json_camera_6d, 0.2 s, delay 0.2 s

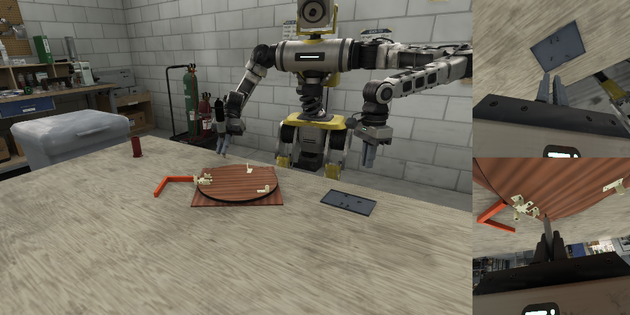R -53 -24 997, -24 93 -29, 92 11 -38, 10. L 392 16 841, 3 93 37, -18 -36 92, 8. Base. Camera 481, -4 -93 -37
{"right": {"position": [-0.053, -0.024, 0.997], "rotation": [0.317, 0.360, 0.877, 0.919, 0.113, -0.379], "gripper": 0.010}, "left": {"position": [0.392, 0.016, 0.841], "rotation": [-0.983, 0.091, -0.158, -0.180, -0.357, 0.917], "gripper": 0.008}, "base": [0.000, 0.000, 0.000]}

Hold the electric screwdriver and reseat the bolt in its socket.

{"right": {"position": [0.004, -0.031, 0.984], "rotation": [0.170, 0.362, 0.916, 0.981, 0.026, -0.192], "gripper": 0.007}, "left": {"position": [0.368, -0.021, 0.835], "rotation": [-0.997, -0.002, -0.073, -0.063, -0.481, 0.874], "gripper": 0.015}, "base": [0.000, 0.000, 0.000]}
